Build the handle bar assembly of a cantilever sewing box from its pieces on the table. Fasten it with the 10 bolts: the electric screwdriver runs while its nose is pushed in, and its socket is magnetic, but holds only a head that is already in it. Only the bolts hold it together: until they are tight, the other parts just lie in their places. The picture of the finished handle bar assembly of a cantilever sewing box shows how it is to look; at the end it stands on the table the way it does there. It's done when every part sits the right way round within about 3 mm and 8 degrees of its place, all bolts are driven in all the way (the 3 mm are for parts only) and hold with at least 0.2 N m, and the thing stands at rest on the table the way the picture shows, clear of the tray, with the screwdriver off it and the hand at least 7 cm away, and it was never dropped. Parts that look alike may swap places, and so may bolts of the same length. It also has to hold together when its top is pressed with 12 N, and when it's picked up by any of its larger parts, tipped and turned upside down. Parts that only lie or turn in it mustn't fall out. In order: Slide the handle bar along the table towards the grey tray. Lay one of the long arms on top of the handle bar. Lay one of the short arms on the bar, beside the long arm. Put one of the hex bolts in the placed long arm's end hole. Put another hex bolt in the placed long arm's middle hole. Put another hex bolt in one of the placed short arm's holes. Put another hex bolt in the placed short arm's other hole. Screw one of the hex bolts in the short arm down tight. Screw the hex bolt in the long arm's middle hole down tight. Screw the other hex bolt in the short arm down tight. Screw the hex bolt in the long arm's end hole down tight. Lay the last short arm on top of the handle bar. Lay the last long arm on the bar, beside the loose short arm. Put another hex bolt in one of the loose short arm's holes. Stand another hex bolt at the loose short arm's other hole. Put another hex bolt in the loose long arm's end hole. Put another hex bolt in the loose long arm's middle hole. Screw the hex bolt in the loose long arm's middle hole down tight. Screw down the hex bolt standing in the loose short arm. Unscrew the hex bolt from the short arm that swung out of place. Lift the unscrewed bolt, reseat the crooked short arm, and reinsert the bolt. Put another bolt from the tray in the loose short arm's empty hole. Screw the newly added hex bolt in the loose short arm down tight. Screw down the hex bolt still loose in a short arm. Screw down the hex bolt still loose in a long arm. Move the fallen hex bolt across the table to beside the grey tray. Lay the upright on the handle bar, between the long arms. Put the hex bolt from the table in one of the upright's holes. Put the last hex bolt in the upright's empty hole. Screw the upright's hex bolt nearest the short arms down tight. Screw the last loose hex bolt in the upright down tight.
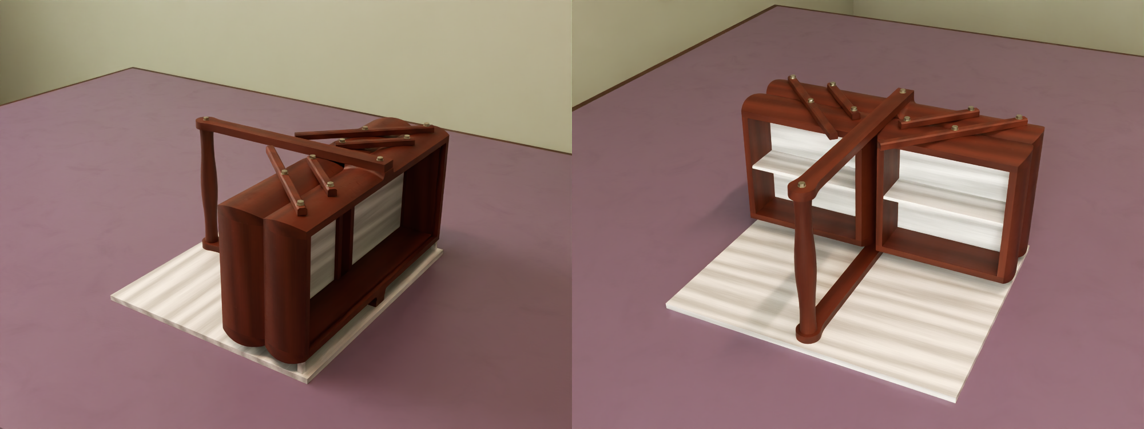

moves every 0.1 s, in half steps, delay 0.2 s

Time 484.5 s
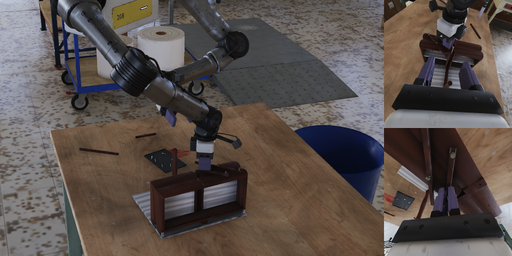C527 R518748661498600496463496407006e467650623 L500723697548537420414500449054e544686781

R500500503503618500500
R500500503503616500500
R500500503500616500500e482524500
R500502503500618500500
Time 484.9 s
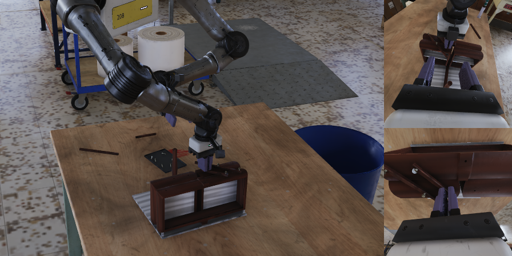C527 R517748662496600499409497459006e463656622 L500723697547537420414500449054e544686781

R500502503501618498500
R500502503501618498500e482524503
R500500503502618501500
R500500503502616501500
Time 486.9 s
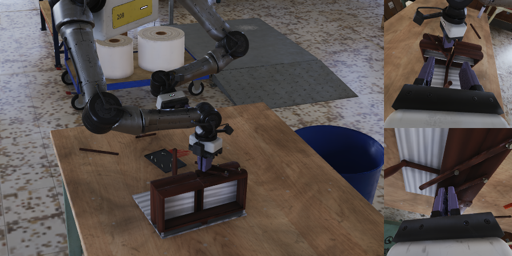C527 R520748660502600497570496429006e443687636 L500723697547537420414500449054e544686781

R498502499500388500500
R499500502500380500500
R502498501500380500500
R500498500500382500500e521466476
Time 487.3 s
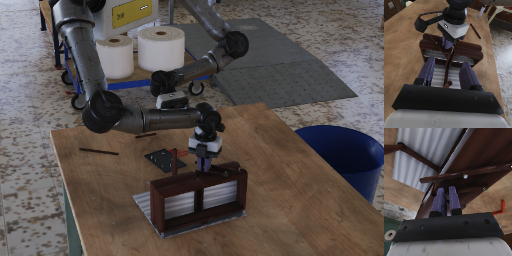C527 R521748661504600499600496502010e445683632 L500723697548537420414500449054e544686781

R500500500500382500500
R500500500502382501500
R500500500502382501500e520468483
R501498498500382500500
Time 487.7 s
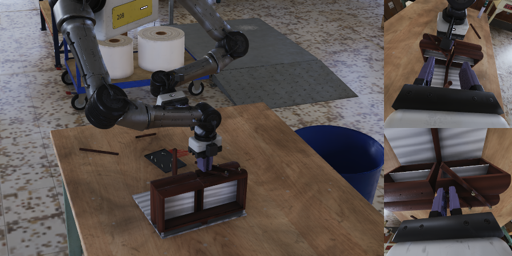C527 R521748663503600502570496571010e449676628 L500723697548537420414500449054e544686781

R501498498500382500500
R500500500500382500500e521468489
R500500500500382500500
R500500500500382500500
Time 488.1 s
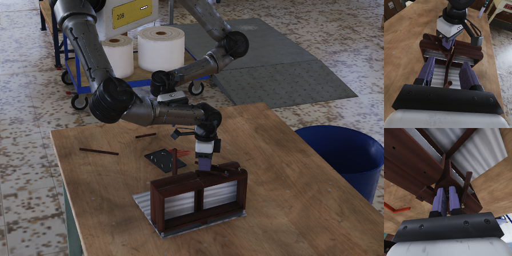C527 R520748664501600504489496599010e453669624 L500723697548537420414500449054e544686781

R500500500500382500500
R502500501500382500500e524468494
R502498501500380500500
R502498501500382500500
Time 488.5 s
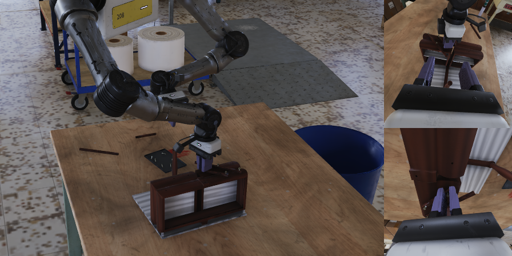C527 R518748664497600503410497544010e458663623 L500723697548537420414500449054e544686781

R499500502500382500500
R497500500499382502500
R500500500500382500500e524470500
R500500500500382500500
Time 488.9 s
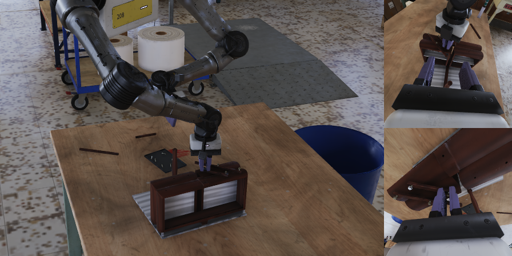C527 R517748662496600499409496458010e462657622 L500723697548537420414500449054e544686781

R501498498500382500500
R498498499500382500500
R500500500500382500500
R500500500500382500490e524474506
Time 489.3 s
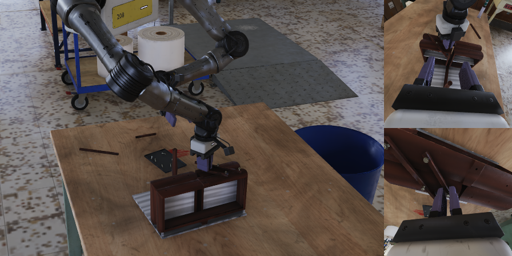C527 R518748661498600497465497406010e466652622 L500723697548537420414500449054e544686781

R500500500500382500500
R500500500500392500500
R499500502500434500500
hold
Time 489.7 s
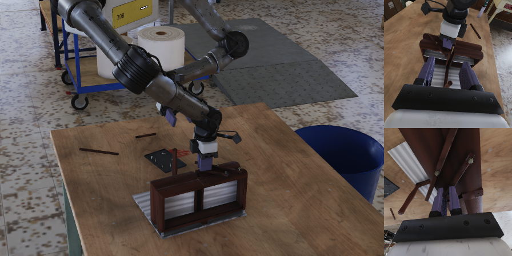C527 R519748660502600497553496416006e470647624 L500723697548537420414500449054e544686781

hold
hold
hold
hold
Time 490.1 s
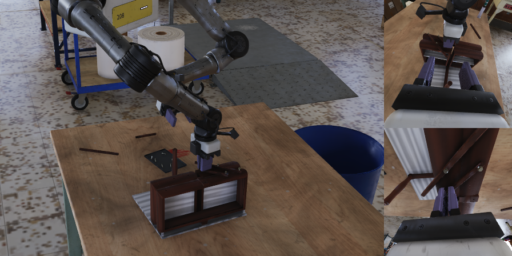C527 R519748660502600497556496417006e471646624 L500723697548537420414500449054e544686781

hold
hold
hold
hold
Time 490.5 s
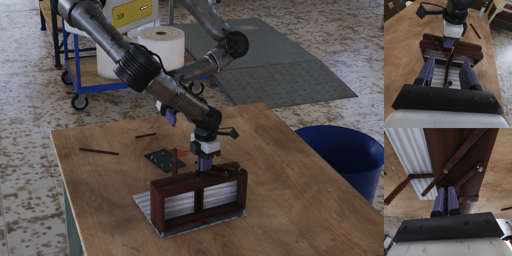C527 R519748660502600497556496417006e471646624 L500723697548537420414500449054e544686781

R500500500500502500500
R500500500500540500500
R500500500500588500500
R502500501500612500500e486518495
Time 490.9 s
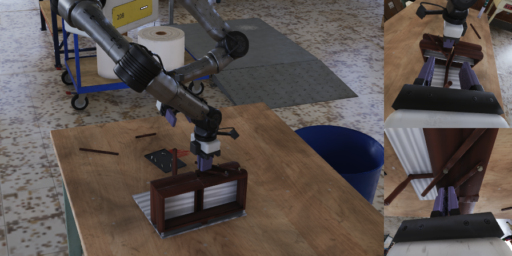C527 R519748660501600496537496407006e470647623 L500723697548537420414500449054e544686781

R499500502502618501500
R499500502502620501500
R499500502500618500500
R499500502500618500500e484520500
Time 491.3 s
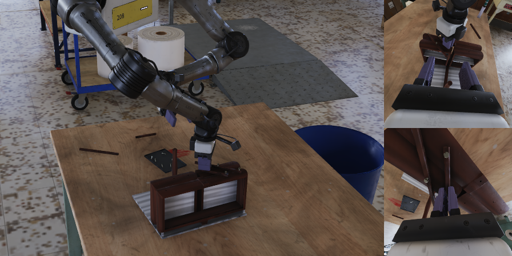C527 R517748661498600497452496413006e466652622 L500723697548537420414500449054e544686781

R499500502502618501500
R499500502502620501500
R499500502500620500500
R499500502500620500500e482524503
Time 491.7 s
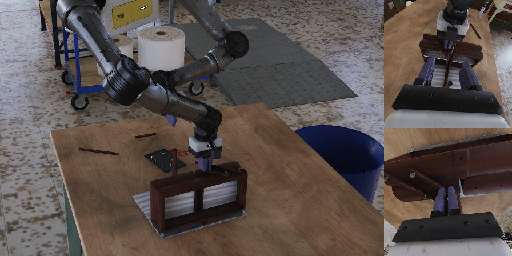C527 R517748662496600500404497472006e462657622 L500723697548537420414500449054e544686781

R500500500502618501500
R500500500502618501500
R502500501500618500500
R502500501500618500500e482526505
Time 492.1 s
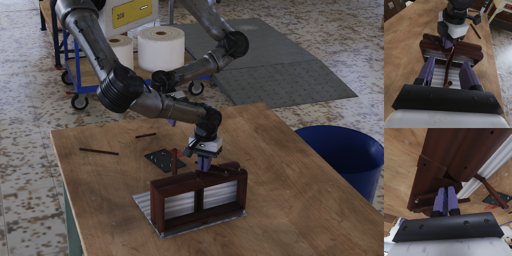C527 R518748664498600503425496566006e457663623 L500723697548537420414500449054e544686781

R502500501500620500500
R500500500500620500500
R500500500501618498500e479528508
R500500500500618497500
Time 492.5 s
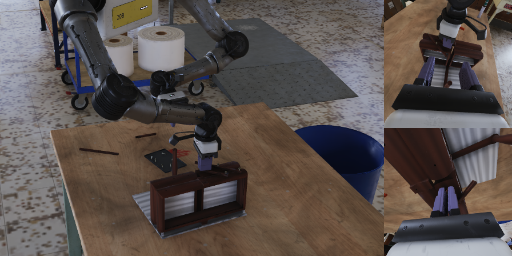C527 R520748663501600504505496600006e453670625 L500723697547537420414500449054e544686781

R502500501500618500500
R502500501500618500500e483530517
R502500501500618500500
R500500500501618498500
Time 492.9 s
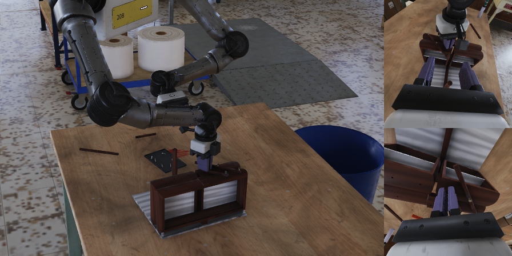C527 R521748662503600502574496568006e449676628 L500723697547537420414500449054e544686781

R500500500501620498500e481530518
R500500500500620500500
R500500500500618500500
R500500500500618500500e485532526
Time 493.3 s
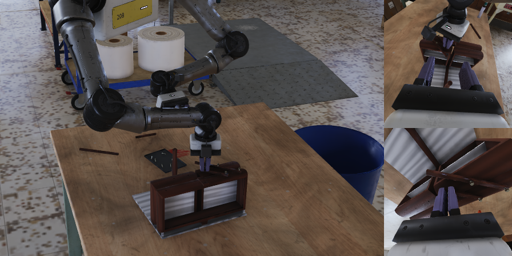C527 R520748660504600499596496474006e445683632 L500723697548537420414500449054e544686781

R502500501500612500514
R500500500500538500504
R500500500500446500500
R500500500500394500500
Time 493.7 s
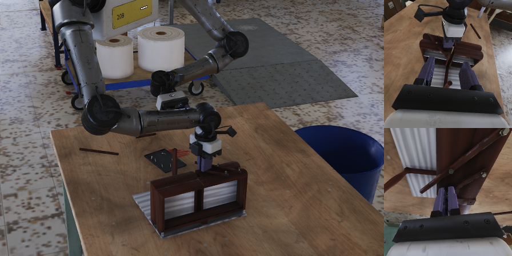C527 R520748660503600497574496433006e442688637 L500723697547537420414500449054e544686781

R500500500500382500500
R500500500500382500500
R500500500500382500500
R500500500500382500500e520464475
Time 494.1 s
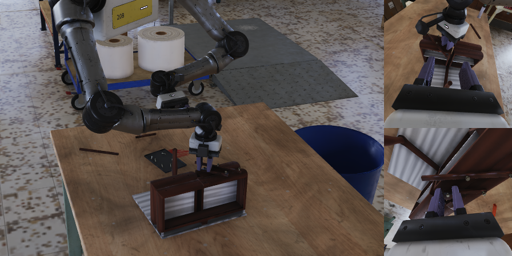C527 R521748661504600500599496513020e445683632 L500723697548537420414500449054e544686781

R500500500500380500500
R498500499500382500500
R498500499500382500500
R500498500500382500500e522466484
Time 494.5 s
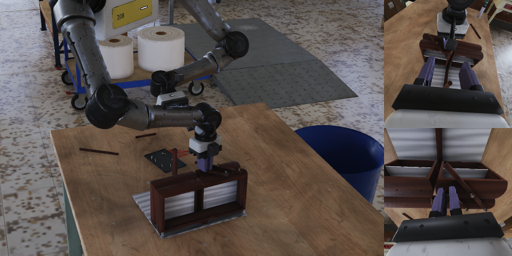C527 R521748663503600503552496585010e449676627 L500723697548537420414500449054e544686781

R501498498500382500500
R501500498500382500500
R500502500499382502500
R499500502499382502500e524468491
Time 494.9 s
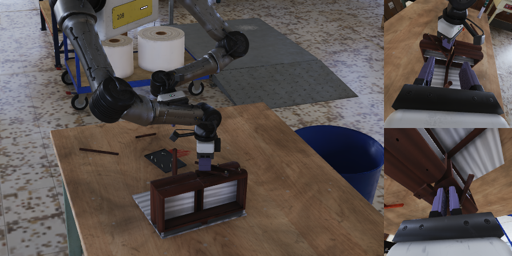C527 R519748664500600504466496594010e453669624 L500723697548537420414500449054e544686781

R500498500500382500500
R500498500500382500500
R500500503500382500500
R500500503502382501500e524470497
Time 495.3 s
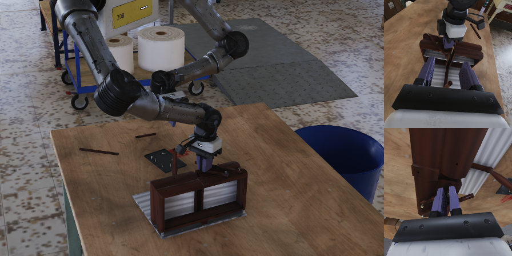C527 R518748663497600502406497533010e457663623 L500723697548537420414500449054e544686781

R501500498500382500500
R501498498500382500500
R499500502500382500500
R502500501500382500500e524472503
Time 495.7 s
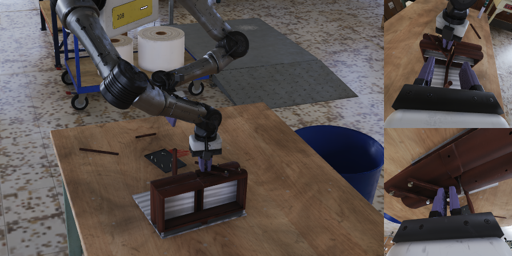C527 R517748662497600499415497447010e462657622 L500723697548537420414500449054e544686781

R500500500500382500500
R501498498500382500500
R500500500500382500490
R500500500500380500500e522474506
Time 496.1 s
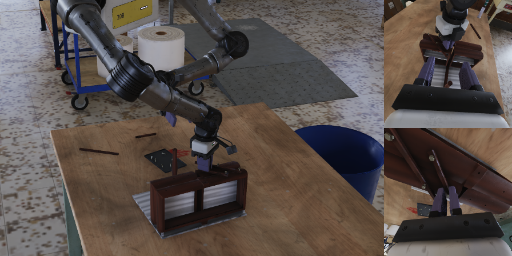C527 R518748661499600497487496401010e466652623 L500723697548537420414500449054e544686781

R500500500500384500500
R500500500500422500500
R499500502500470500500
R499500502500494500500
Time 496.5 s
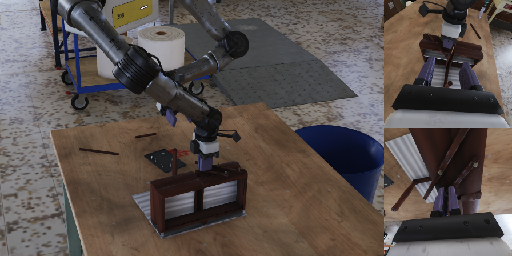C527 R519748660502600496553496415006e470647624 L500723697548537420414500449054e544686781

hold
hold
hold
hold
